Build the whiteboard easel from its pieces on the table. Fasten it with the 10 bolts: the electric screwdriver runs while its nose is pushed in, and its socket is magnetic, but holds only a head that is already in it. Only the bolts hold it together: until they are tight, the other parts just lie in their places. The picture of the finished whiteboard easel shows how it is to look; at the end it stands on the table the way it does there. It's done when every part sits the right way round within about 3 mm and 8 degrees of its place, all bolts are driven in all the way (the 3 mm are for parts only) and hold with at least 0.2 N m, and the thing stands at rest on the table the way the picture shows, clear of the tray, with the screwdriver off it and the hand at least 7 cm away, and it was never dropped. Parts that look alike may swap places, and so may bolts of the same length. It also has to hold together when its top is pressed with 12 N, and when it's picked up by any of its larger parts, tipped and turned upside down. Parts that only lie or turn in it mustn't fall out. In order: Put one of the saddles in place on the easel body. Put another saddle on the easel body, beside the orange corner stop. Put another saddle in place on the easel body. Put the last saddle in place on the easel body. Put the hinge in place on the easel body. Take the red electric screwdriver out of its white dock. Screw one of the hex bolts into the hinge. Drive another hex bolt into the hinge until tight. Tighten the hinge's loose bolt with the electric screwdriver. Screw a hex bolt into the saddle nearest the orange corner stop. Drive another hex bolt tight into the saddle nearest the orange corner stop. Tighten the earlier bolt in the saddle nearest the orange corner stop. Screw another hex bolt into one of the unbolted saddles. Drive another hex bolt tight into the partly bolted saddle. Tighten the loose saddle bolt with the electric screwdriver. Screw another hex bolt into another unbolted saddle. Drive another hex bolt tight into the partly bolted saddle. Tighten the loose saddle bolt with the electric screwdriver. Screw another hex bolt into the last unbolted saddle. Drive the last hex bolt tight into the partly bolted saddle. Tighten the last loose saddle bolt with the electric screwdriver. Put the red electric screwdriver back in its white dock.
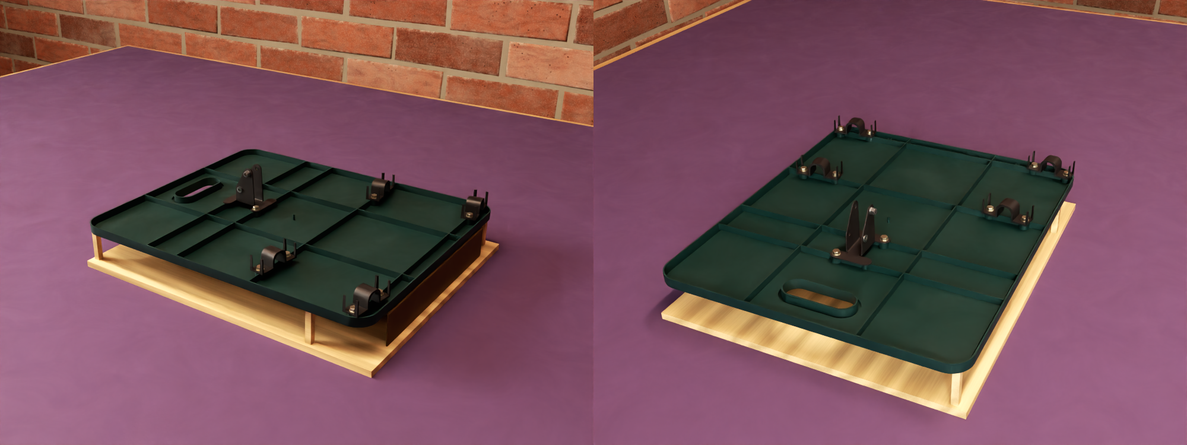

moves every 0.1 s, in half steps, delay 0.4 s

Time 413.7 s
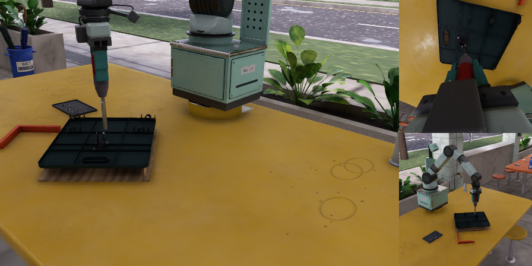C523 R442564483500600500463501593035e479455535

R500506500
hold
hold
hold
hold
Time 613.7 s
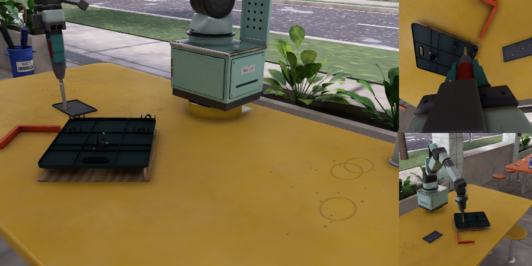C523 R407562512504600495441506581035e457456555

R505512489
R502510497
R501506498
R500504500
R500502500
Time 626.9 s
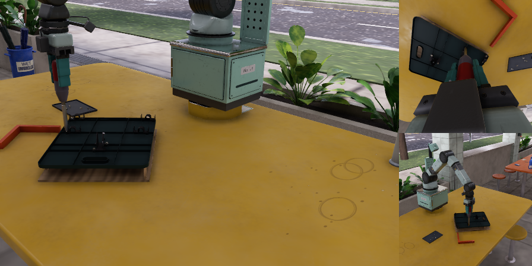C523 R411573501499600500434500575035e457462545

R500504500
R500502500
R500500500
R500498500
hold
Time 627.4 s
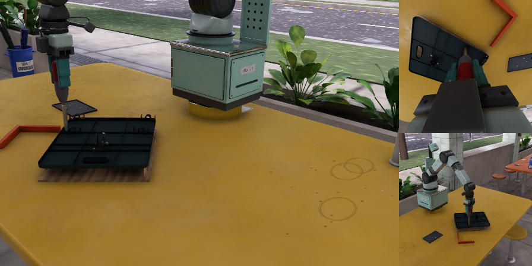C523 R411573501499600500434500575035e457463545

hold
hold
hold
hold
hold
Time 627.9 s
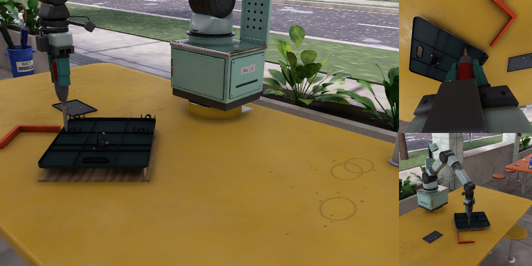C523 R411572501499600499434500575035e457462545

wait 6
R502502497502500501500
R505502496504500505500
R511502490506500509500
R516502486510500514500
R519504484514500516500
R520506482514500516500
R520506482513500517500
R520508482513500517500
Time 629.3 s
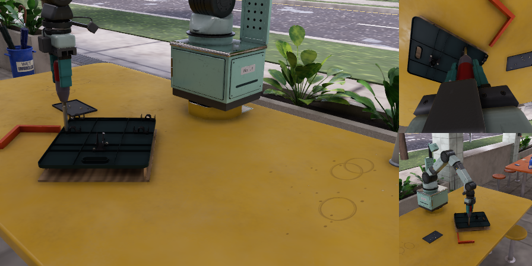C523 R413572499493600505434492575035e462462540

R519508484514500516500
R519510484514500516500
R519512484513500517500
R519512484514500516500
R518512485512500515500
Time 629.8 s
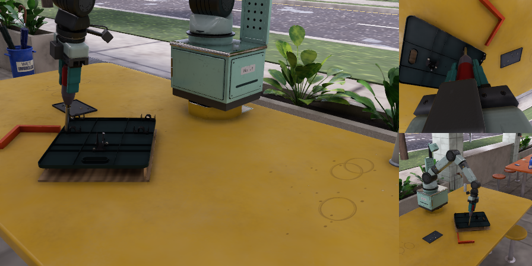C523 R418574495477595519438470572035e474464528

R515512488510500514500
R511506490506500509500
R504500498
R500496500
R500494500
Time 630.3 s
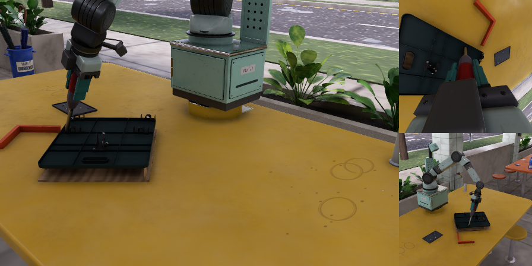C523 R423576491462587532444451567035e485470518

R501490498
R501488498
hold
R500496500
hold
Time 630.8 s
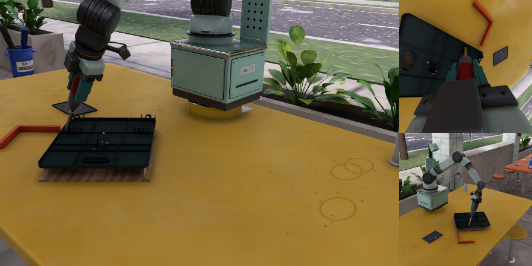C523 R424576490462587532444451567035e486470518

hold
Re514504492
hold
hold
hold
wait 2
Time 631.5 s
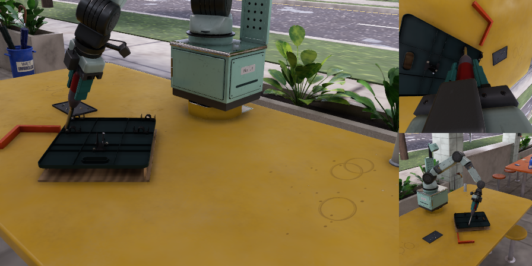C523 R424575490462587532444451567035e488470517

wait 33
R500492500
R502486501
R496478510500502500500
R491472523498506499500
R478470540495516497500
R464470555490530496500
R454476568486540496500
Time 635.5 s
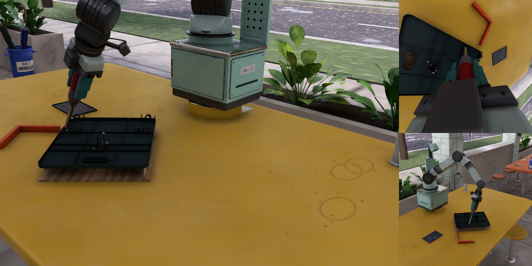C523 R424573490462587532444451567035e488468518

R454482568484544495500
R456484571484546495500
R458484573483548497500
R460486572483548497500
R457488577483550497500
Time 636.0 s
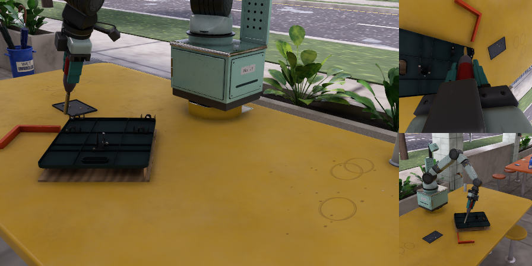C523 R415566504472591532461459583035e480462527

R459490578484548499500
R462492577486546501500
R463494583484548499500
R467498581484548499500
R467500583486548501500
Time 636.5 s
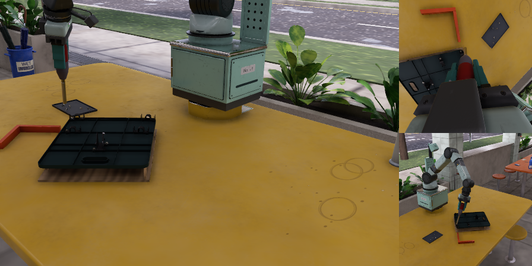C523 R404563524489596526501474597035e469458538

R468502586486548501500
R470504587485548502500
R474506585486548503500
R476512581487546502500
R480520575490538501500
